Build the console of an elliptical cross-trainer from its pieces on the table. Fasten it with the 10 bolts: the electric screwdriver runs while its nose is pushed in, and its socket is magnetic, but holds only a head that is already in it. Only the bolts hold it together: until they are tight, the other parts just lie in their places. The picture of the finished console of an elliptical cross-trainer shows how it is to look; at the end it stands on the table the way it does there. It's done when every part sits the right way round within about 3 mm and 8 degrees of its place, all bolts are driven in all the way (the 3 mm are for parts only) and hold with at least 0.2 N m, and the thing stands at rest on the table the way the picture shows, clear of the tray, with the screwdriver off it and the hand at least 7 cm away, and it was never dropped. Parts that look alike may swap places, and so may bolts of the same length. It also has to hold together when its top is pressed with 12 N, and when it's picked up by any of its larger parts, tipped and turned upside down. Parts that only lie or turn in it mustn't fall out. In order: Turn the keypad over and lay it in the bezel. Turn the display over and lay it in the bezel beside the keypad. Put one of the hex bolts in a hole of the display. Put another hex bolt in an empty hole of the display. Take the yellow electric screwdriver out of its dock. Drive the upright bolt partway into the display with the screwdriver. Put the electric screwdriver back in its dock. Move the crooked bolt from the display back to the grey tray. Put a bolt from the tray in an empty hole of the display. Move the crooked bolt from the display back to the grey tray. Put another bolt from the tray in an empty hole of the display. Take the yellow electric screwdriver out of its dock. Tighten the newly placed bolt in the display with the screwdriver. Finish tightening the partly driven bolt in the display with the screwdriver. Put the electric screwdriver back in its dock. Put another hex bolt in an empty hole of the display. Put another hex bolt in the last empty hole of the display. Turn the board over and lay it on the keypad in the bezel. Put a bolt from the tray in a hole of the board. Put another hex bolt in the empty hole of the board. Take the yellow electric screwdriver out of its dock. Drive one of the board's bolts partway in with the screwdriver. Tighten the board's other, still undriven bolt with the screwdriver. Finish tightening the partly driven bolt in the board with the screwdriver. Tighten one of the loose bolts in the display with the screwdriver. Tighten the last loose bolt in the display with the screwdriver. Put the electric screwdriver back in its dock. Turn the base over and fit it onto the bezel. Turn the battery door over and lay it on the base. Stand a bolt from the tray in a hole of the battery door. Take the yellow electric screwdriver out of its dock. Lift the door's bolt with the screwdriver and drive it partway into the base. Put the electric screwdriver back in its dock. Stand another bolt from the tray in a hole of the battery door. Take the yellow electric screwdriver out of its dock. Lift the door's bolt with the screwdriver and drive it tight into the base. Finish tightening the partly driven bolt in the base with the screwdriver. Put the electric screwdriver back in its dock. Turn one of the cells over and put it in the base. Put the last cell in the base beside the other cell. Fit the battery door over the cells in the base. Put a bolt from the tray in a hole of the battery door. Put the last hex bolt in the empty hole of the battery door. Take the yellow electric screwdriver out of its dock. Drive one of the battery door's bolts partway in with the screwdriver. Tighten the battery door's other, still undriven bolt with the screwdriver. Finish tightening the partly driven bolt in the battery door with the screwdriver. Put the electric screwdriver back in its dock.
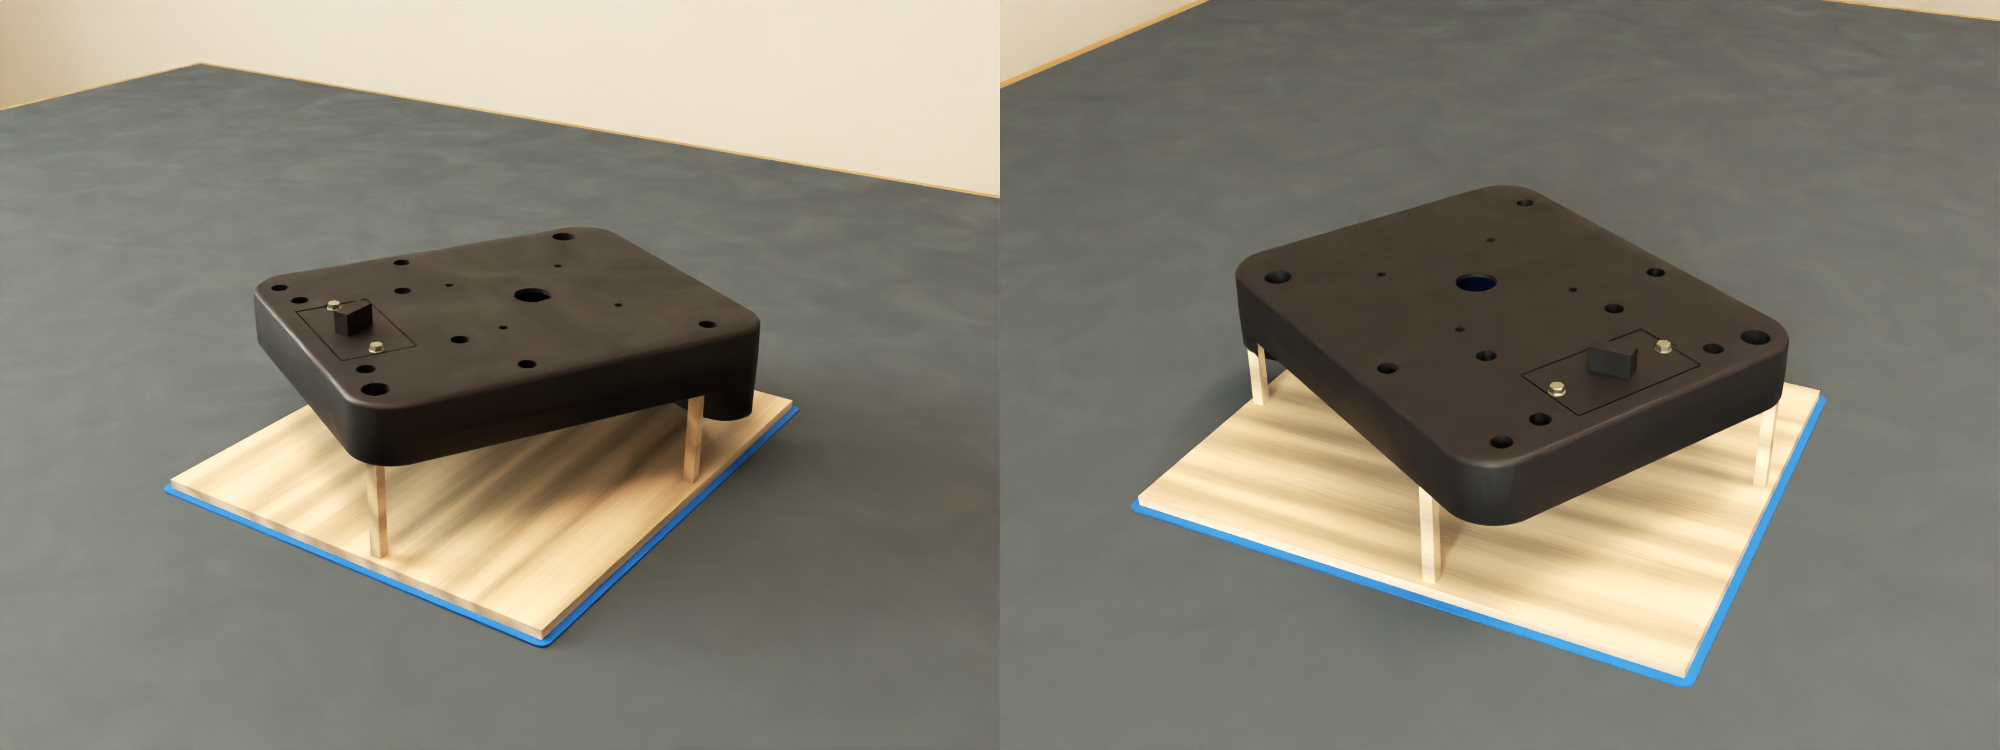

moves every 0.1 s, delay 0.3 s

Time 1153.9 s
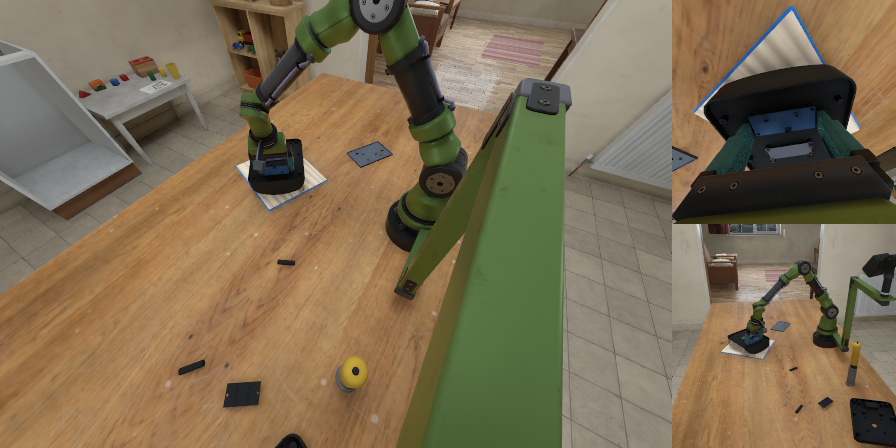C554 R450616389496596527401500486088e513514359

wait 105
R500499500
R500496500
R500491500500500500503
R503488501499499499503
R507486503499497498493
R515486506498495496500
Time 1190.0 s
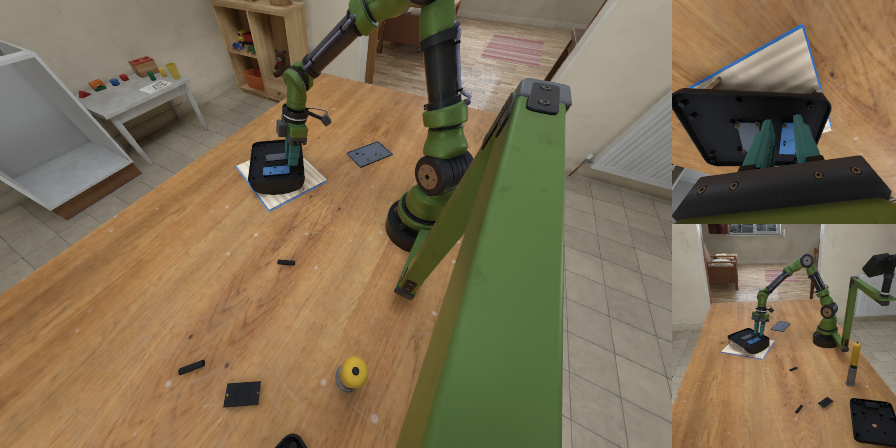C554 R462612393478597490539500408026e534511375

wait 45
R501499500
R505496503501499497500
R510493506503498494500
R516493510506498491500
R522496513508498488503
R525498515508497486500
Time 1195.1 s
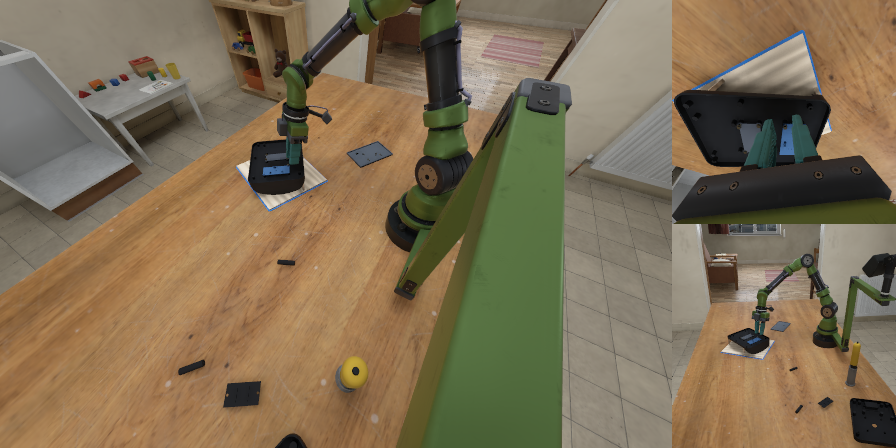C554 R464611393481598491540499408025e534510375

R526499517509497485500
R526501518510497484500
R526503517510497484495
R526502517509498484500
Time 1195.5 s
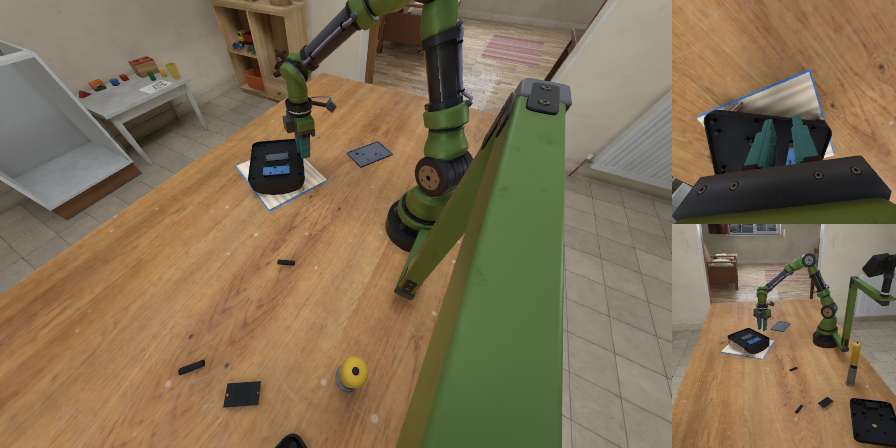C554 R473609399499600502544502410025e533509371

R526502516509497485494
R526504515509497485504
R527505514509497484500
R526506515509497484500
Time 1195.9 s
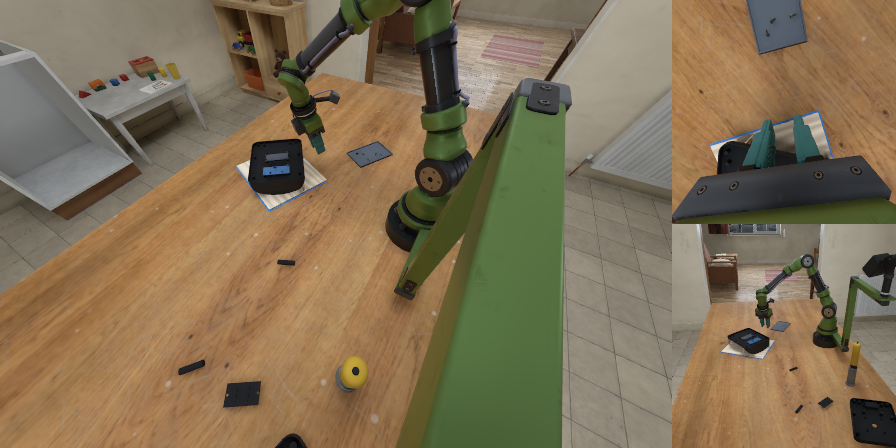C554 R485610407523596517548504413027e530510370

R526507516510497485500
R525508516510497485500e488509507
R524507516509497485500
R524507516509497485500
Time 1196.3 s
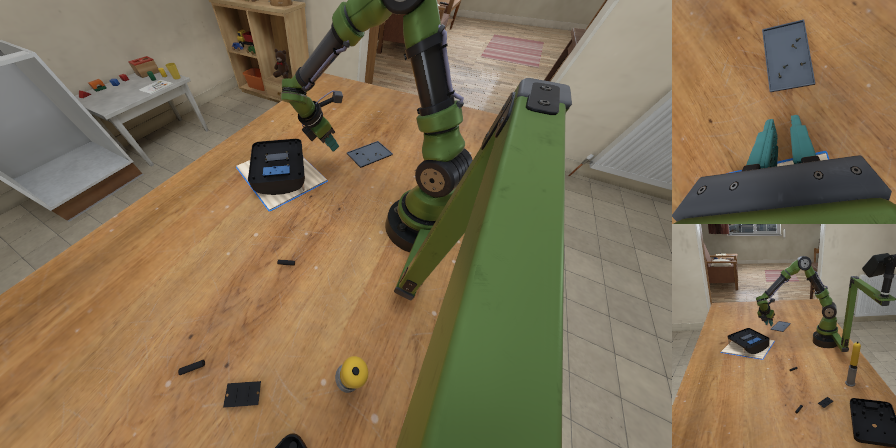C554 R496612414543585531554504416022e525511370

R523508515509497485500
R523510515509497485500
R523511514509497485500
R519512511507497488500
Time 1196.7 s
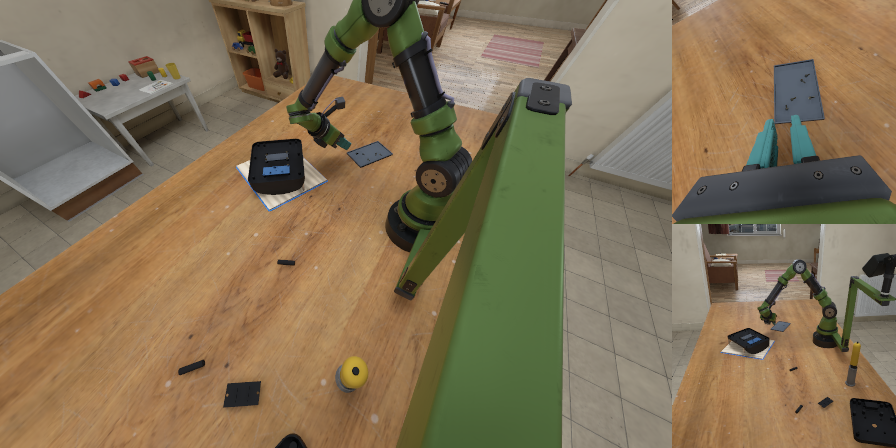C554 R507615421559568545558503419022e519516373

R514511508505498491500
R508509505504499495500
R504508503502500498500
R502506502
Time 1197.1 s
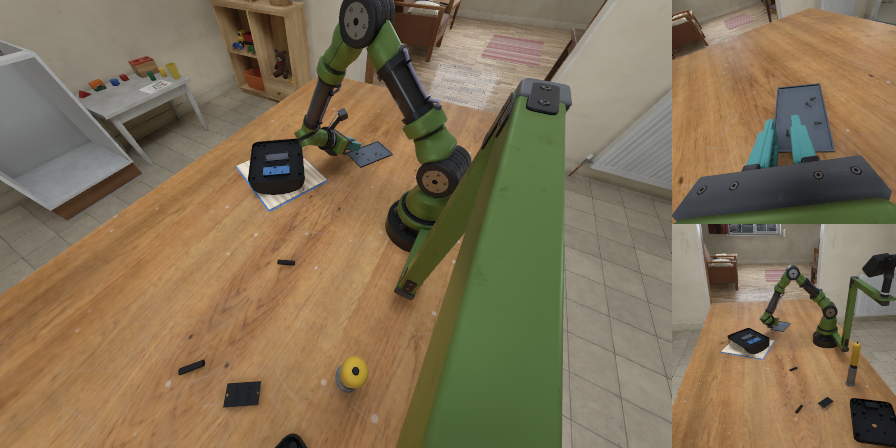C554 R516620426568549554562500422022e511523376

R501504501
R500502500
hold
hold
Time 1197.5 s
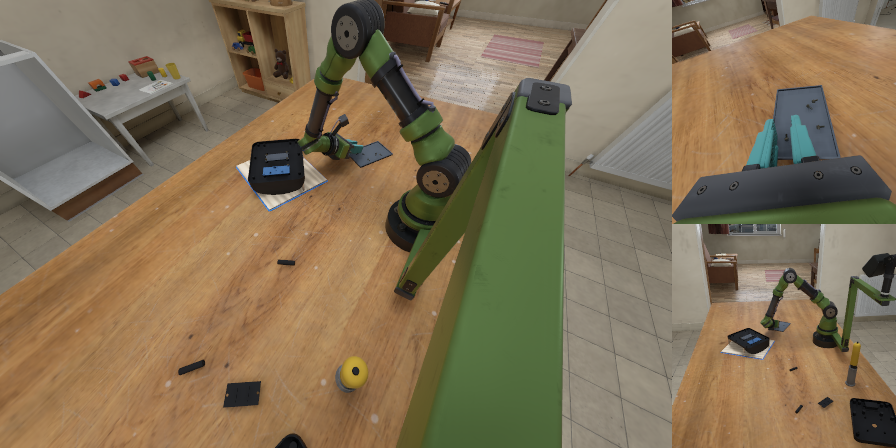C554 R518623428570545555562500422022e507527377

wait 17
R500501501500500500493
R500503501
R500504501500500500489
R500505500
R501506500
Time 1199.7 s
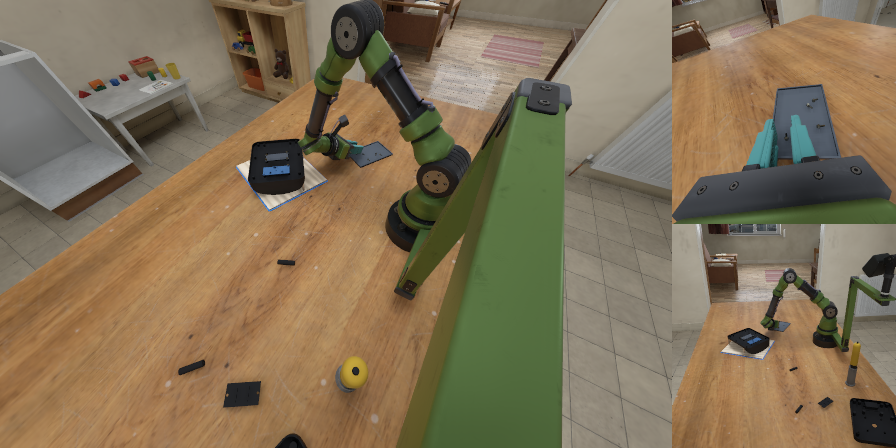C554 R518624428570546555562500422022e507528378

R500506500
R500504500
R500503500
hold
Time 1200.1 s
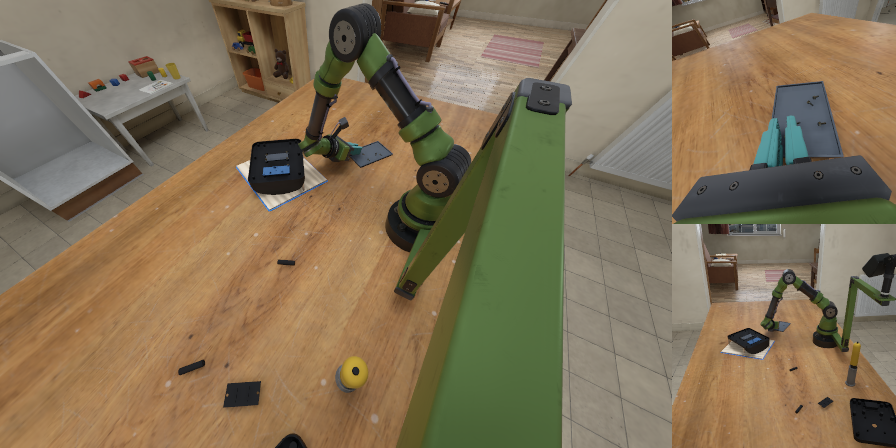C554 R518626428570546555562500422011e506529379

R500501500
hold
hold
hold
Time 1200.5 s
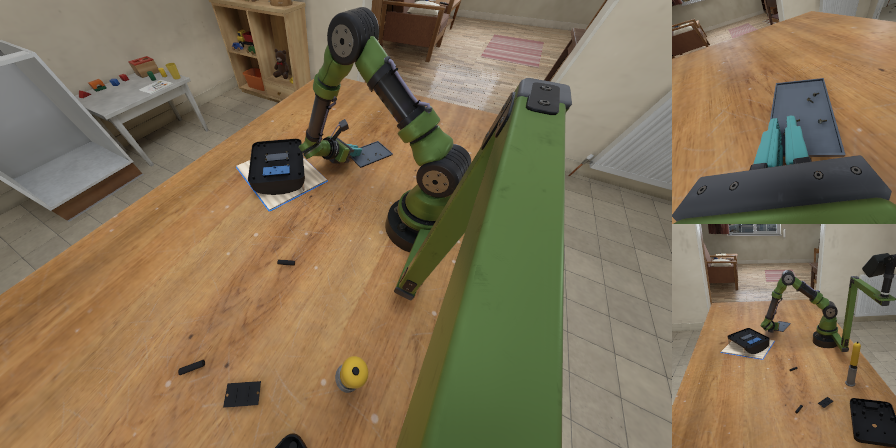C554 R518628428570545555562500422011e505530379

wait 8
R500500500500500500489
hold
hold
hold
hold
hold
hold
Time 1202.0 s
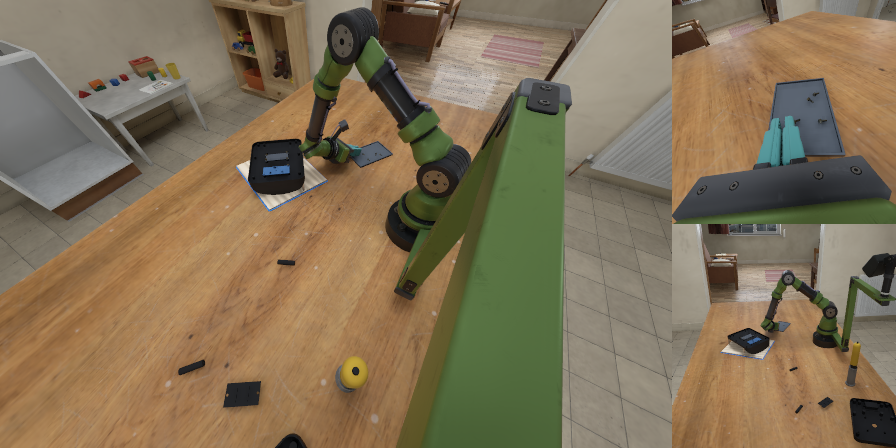C554 R518628428570546555562500422006e505531379

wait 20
R499494499501502500500
R498485497501503501500
R492481494502506504500
R486484489504511507500
R484488487506514509500
R484491488507514509500
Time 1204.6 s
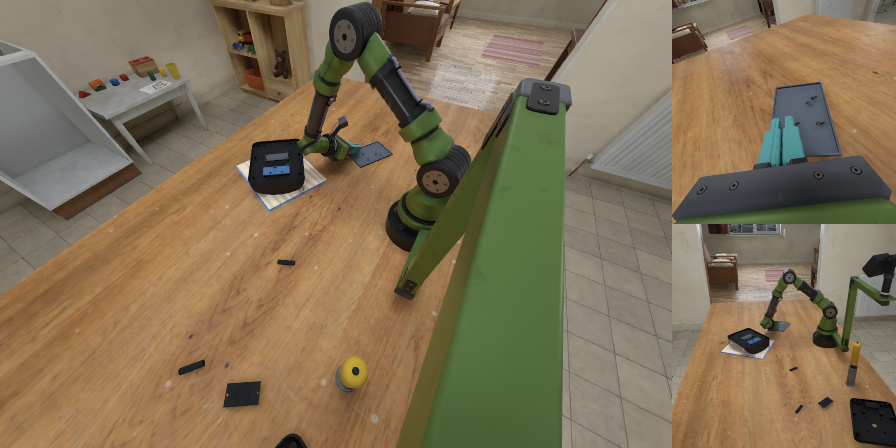C554 R517624427571546554559502420006e506529378

R484492488506514509500
R483492488506514509500
R483492488506514509500
R484494487506514509500
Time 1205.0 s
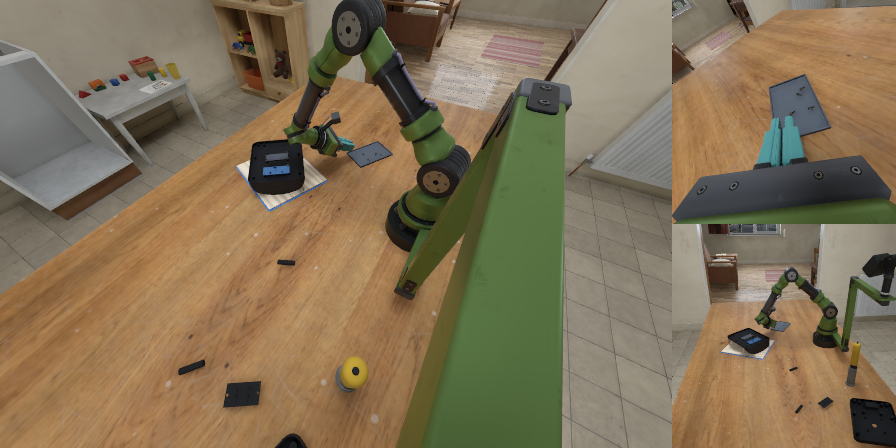C554 R510618422574551543541516410006e507526375

R484496487506514509500e502499501
R483496487506515509500
R483496488506515509500
R483495488506514509500
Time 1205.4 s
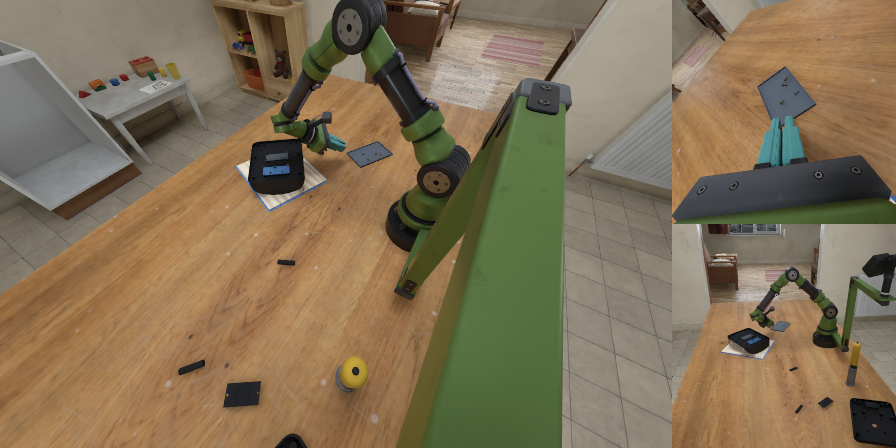C554 R503615416574558532518529406006e507525374

R482495488506514509500
R481495488506514510500
R481496488506514510500
R481496488506514509500
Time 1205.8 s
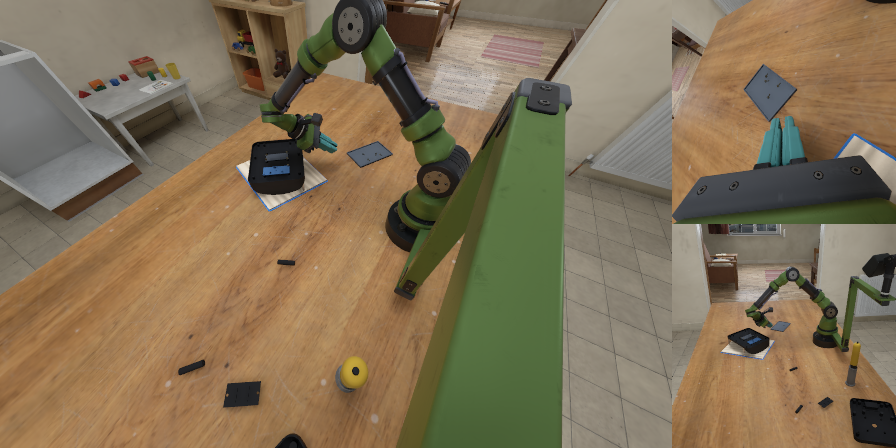C554 R495613411572566521492538408006e507525374

R482496488506514509500
R482496488506514509500
R481496489506514509500
R480497489506514509500
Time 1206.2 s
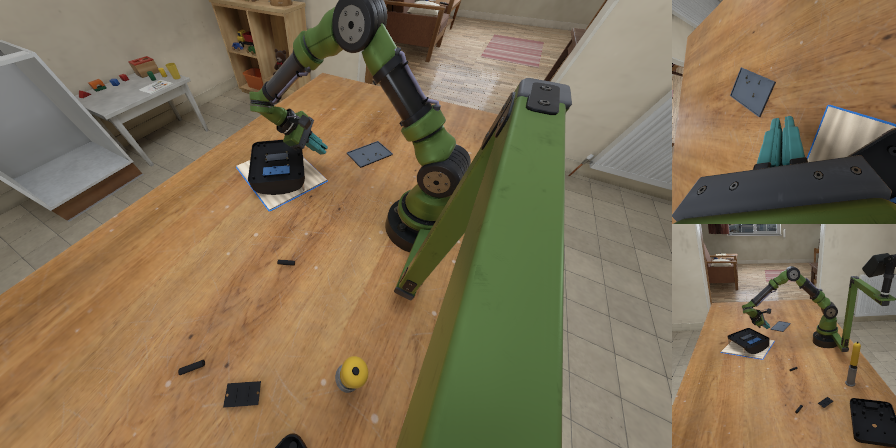C554 R487611405566574513467544416006e507524372

R480497489506514510500
R481497488506514510500
R481497488506514509500
R481498489506514509500
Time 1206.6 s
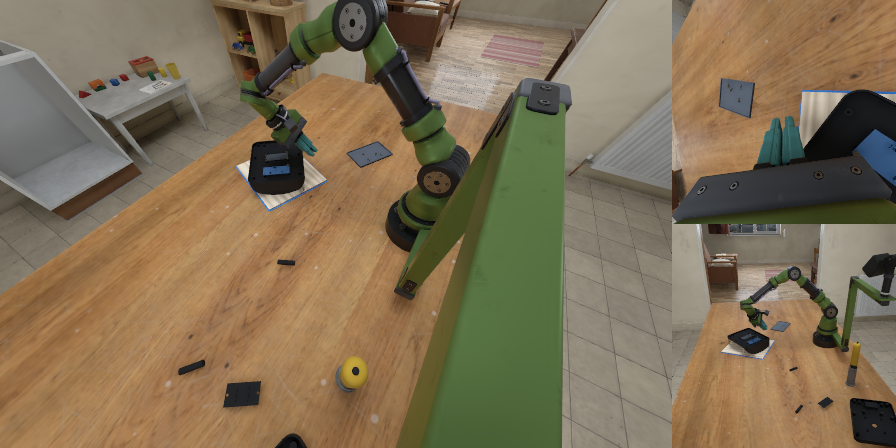C554 R478610400557582507444545430006e508523371

R481499489505514510500
R481499489505514510500
R481499489506514509500
R481499489506514509500
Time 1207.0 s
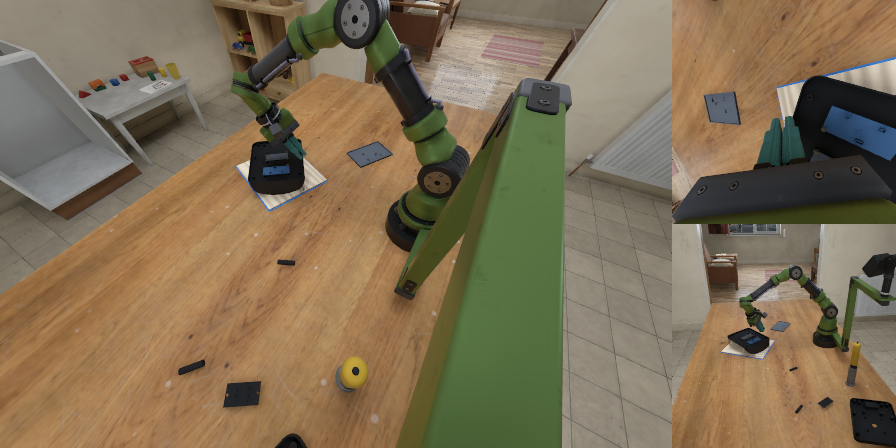C554 R470609395546589504424541449006e508522369

R481499489506514509500
R481499489506514509500
R481500490506514510500
R481500490506514510500e502497496
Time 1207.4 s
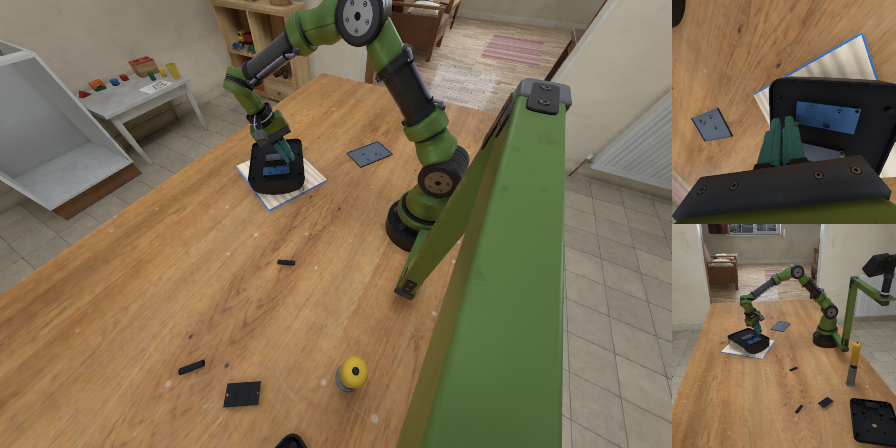C554 R461608390534594503410533470006e508520367

R481500489506514509500
R481500490506514509500
R481501491506514510500
R480502491506514510500
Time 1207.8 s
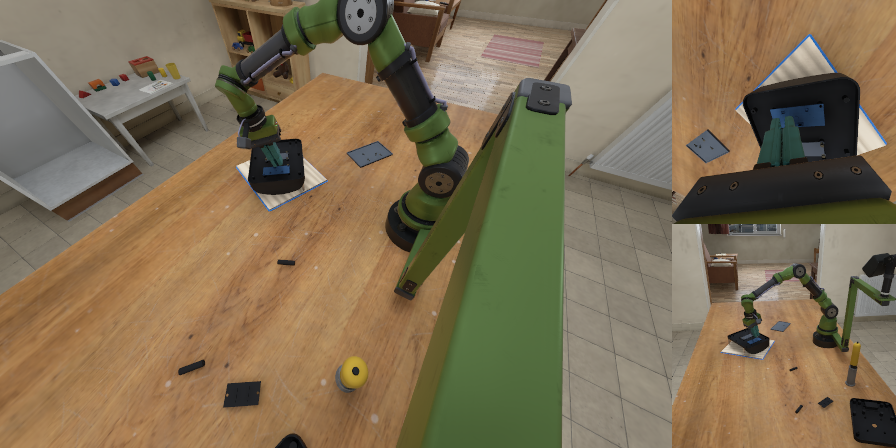C554 R453608385521598506403521493006e509519364

R483505492506513508500
R486508492505511507500
R491509494503507505500
R496508497
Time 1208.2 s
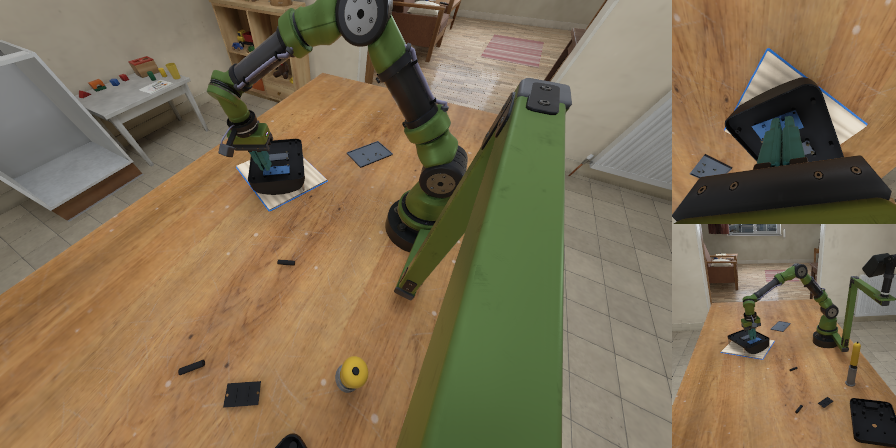C554 R444609381509599512401507516006e508518360

R499507500500501501500
R500505500
R500503501
hold
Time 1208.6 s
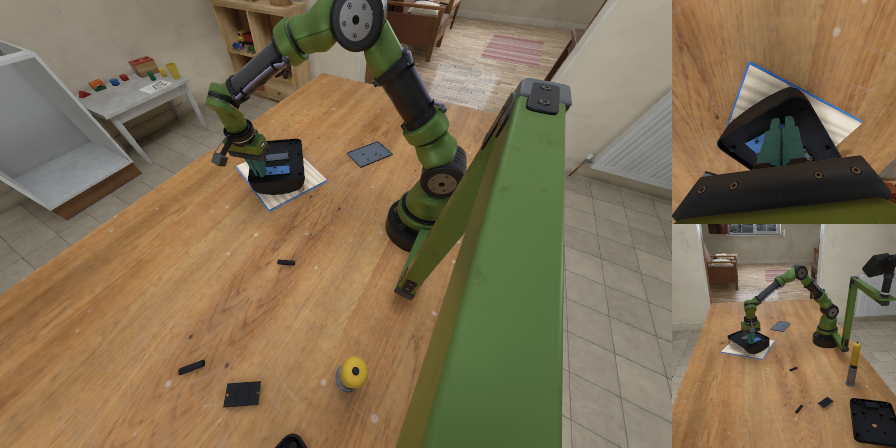C554 R441612379505599515403501524006e506519358

hold
hold
hold
hold
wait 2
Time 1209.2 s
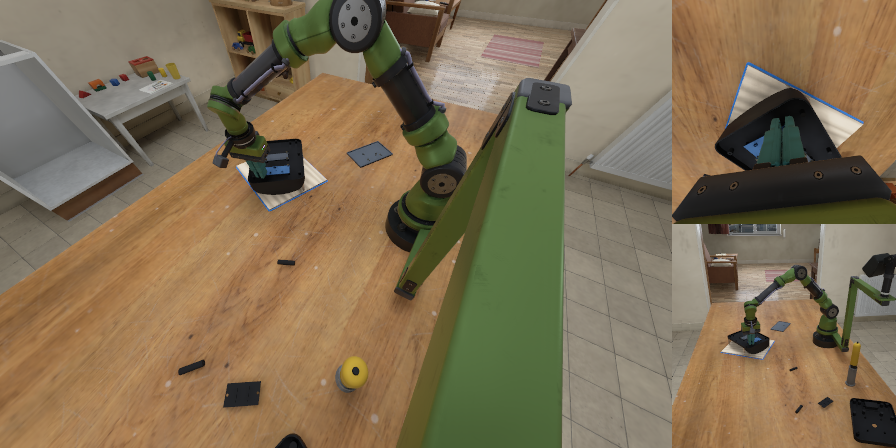C554 R441613379504599515403500525006e506519358

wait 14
R500501500
R500502500
R500503500
R500503500
R500502500
R500501500
hold
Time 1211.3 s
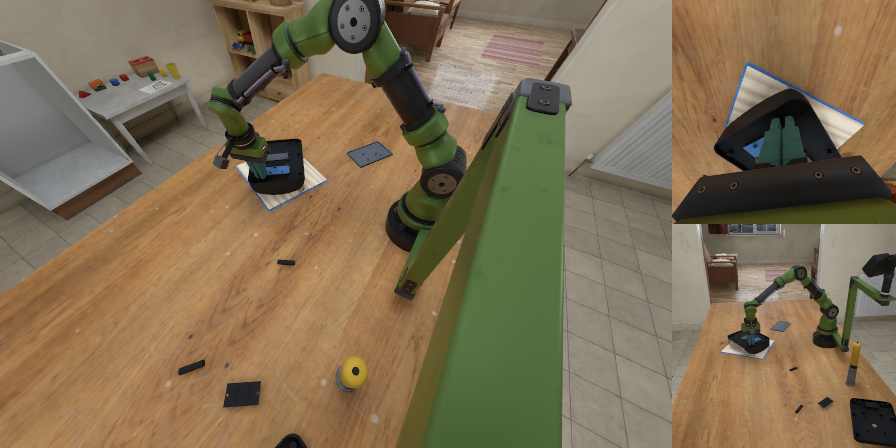C554 R441614379504599515403501525006e505520358

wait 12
R500501500
R501502499
R501502499
R500501500
hold
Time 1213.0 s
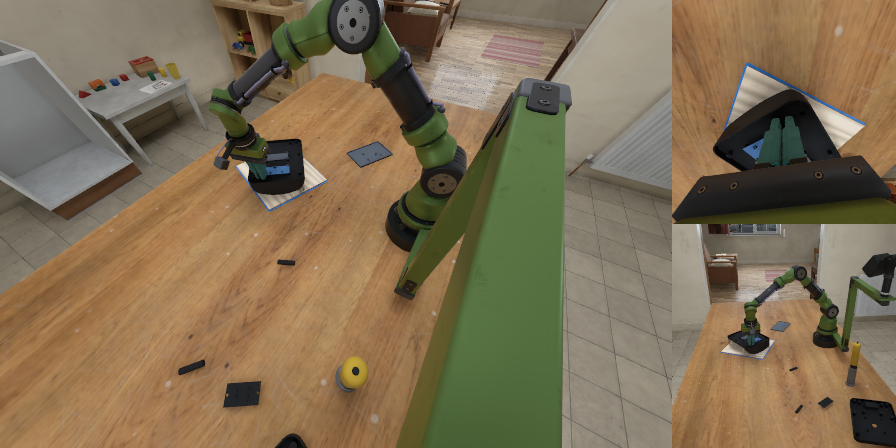C554 R441615379504599515403500525006e505520358

hold
R500501500
R500501499
R501501499
R501501500
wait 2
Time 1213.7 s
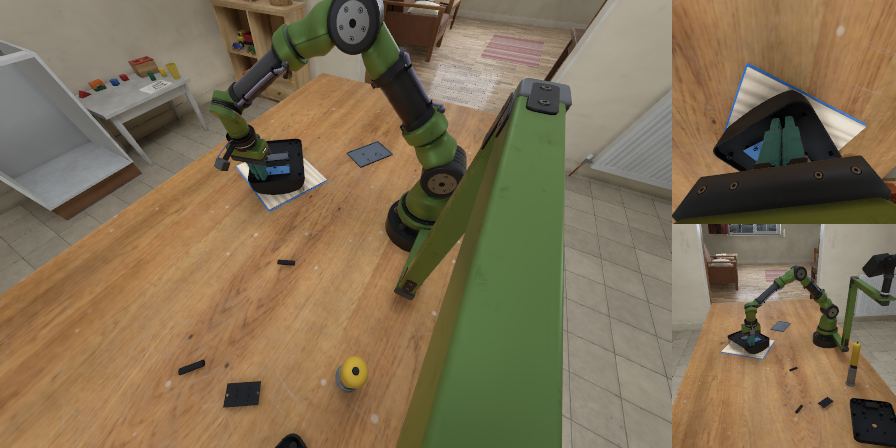C554 R441615379504599516403500525006e505520358

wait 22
R501500500
R501499500
hold
hold
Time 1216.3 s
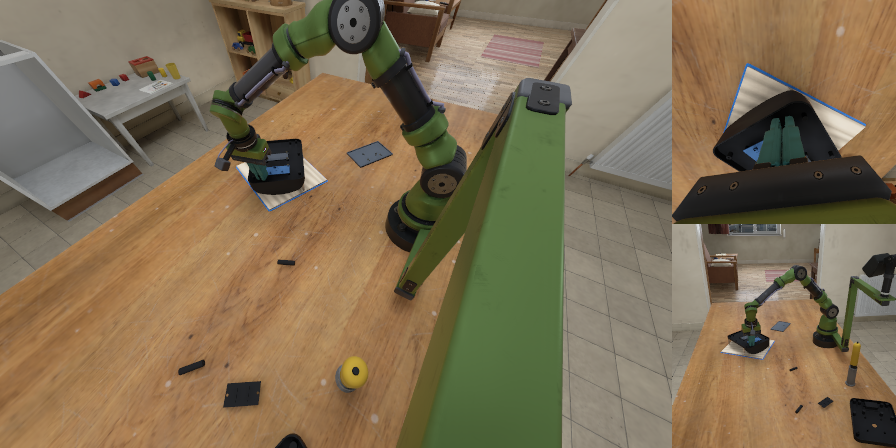C554 R441615379504599515403500525006e505520358

hold
hold
R499501500
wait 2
R500501499
R501501499
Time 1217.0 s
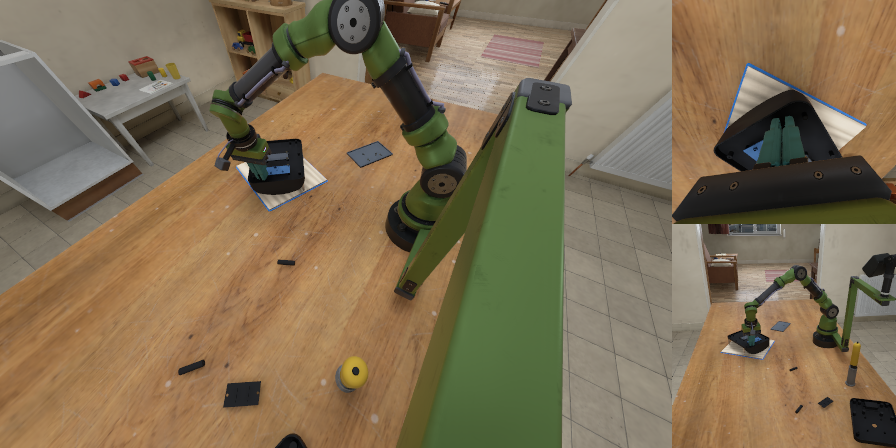C554 R441615379504599515403500525006e505520358

R501501500
hold
R499501501
hold
R500501500
hold
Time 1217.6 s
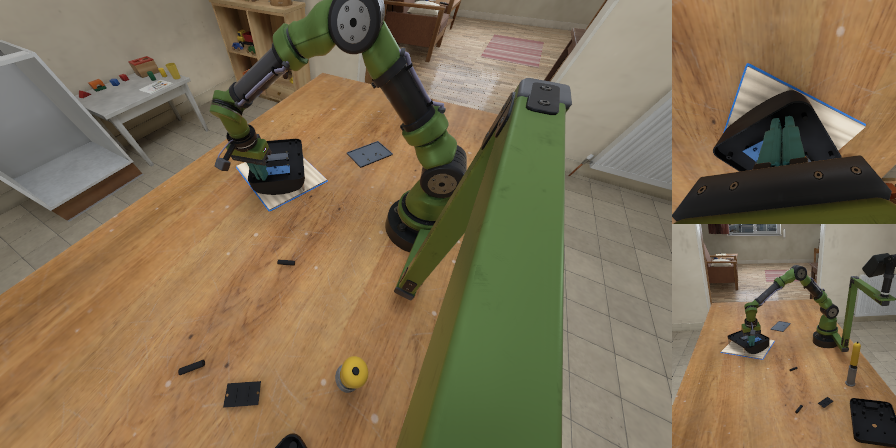C554 R441615379504599515403500525006e505520358

hold
hold
hold
hold
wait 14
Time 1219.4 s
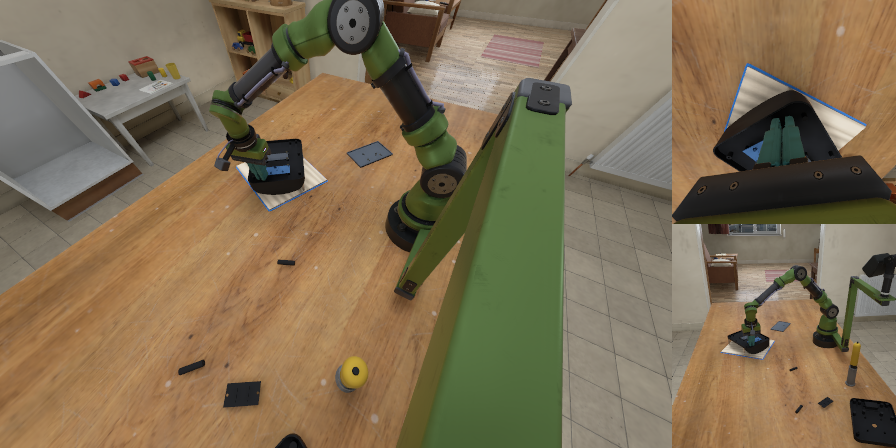C554 R441615379504599515403500525006e505520358

R500501500500500500515
R500501500500500500508
hold
hold
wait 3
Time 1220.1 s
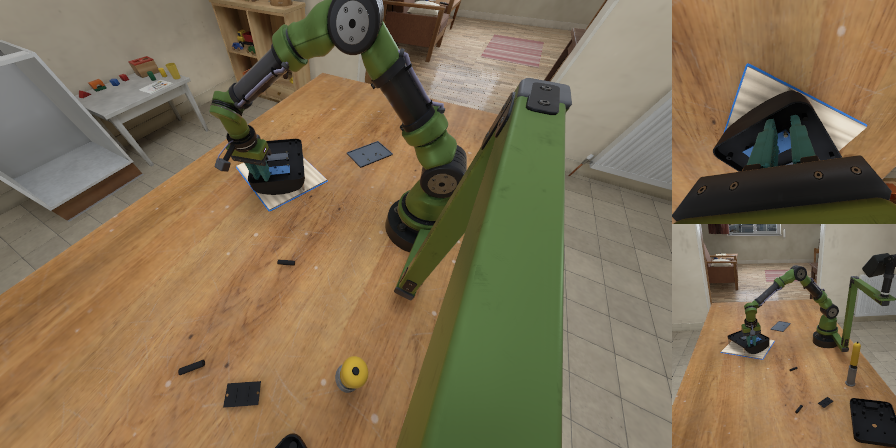C554 R441616379505599515403501525020e505520358

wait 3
R500500500500500500504
R500496500
R500492499500500500509
R500491499
R500493499
R500494500
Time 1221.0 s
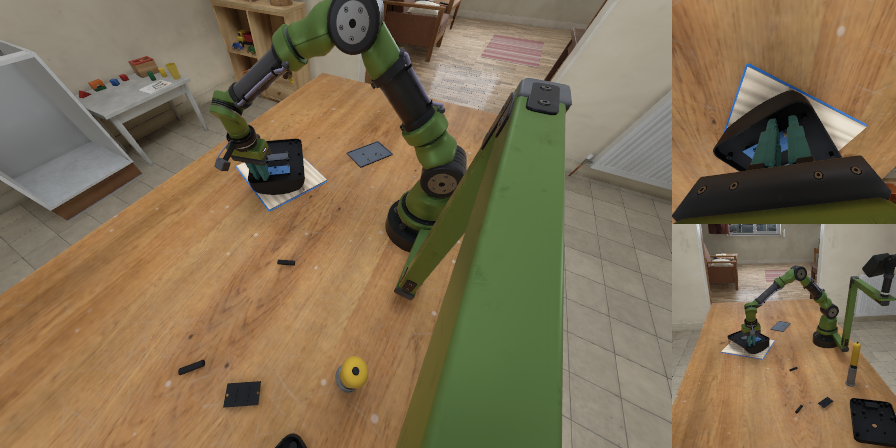C554 R441615379504599515403501525018e505520358

R500496501
R500498501
R500499500500500500505
hold
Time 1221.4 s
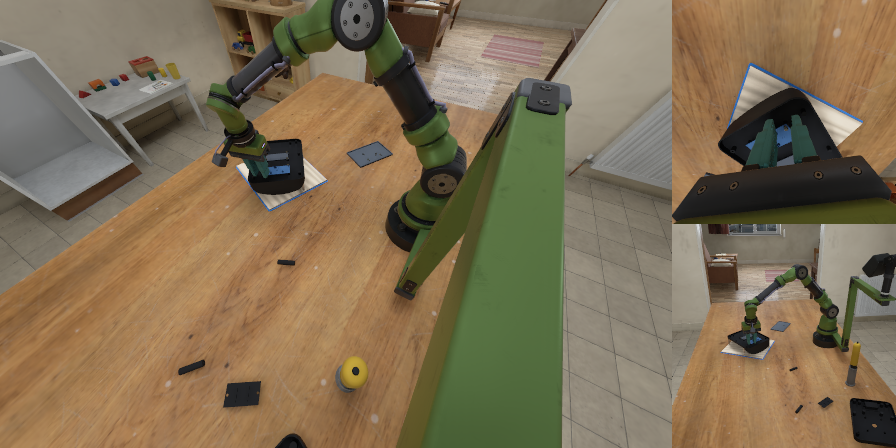C554 R441612379504599515403500525023e506519358

hold
hold
R500500500500500500505
R500500500500500500505
R500500500500500500497
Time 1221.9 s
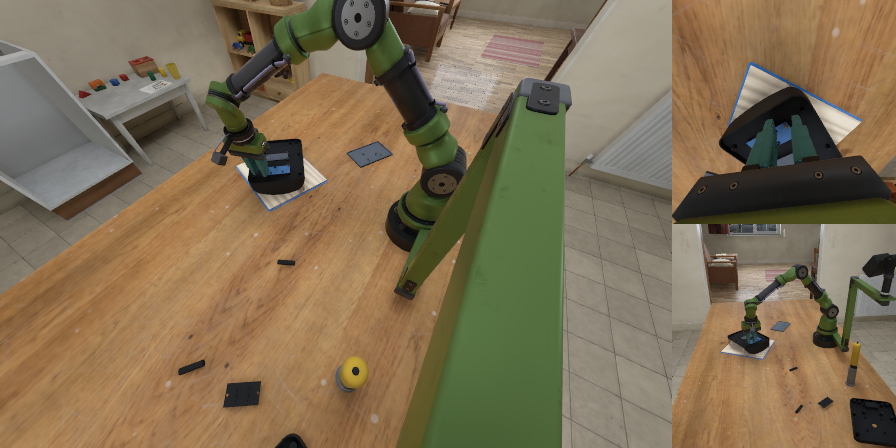C554 R441611379504599515403500525023e507518358

hold
hold
hold
hold
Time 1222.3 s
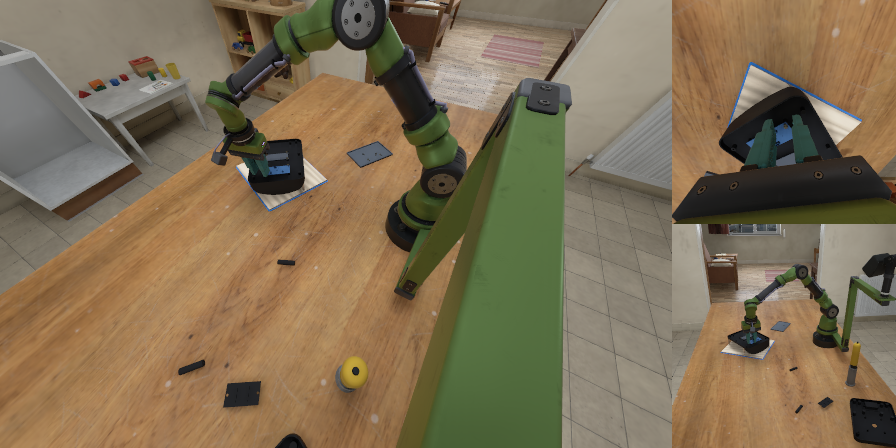C554 R441611379504599515403500525025e507518358

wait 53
R500499498
R502496494498499500500
R507494487496498500504
R512495479494498500500
R517496469491497500509
R521496460488496500500
R523495455487495499505
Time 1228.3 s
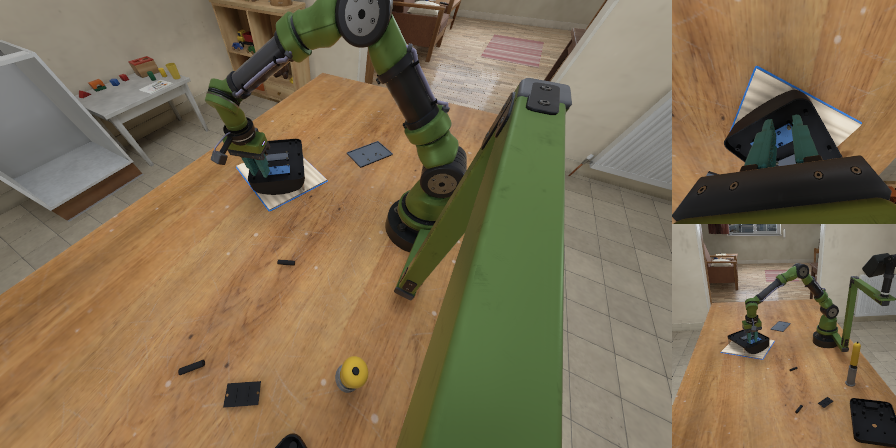C554 R443610376504599513403501523025e508517357

R524495453486494499500
R524495453486495500505
R523494452486495500500
R524494452486495499505
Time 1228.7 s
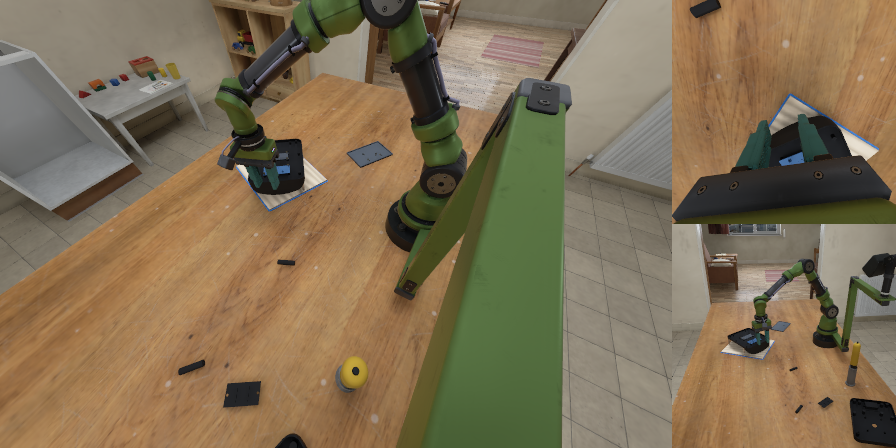C554 R451608359504600497402504517039e516511355

R525494452485495499500
R525494452485494500505
R524494453486494500500
R523492453486495499504
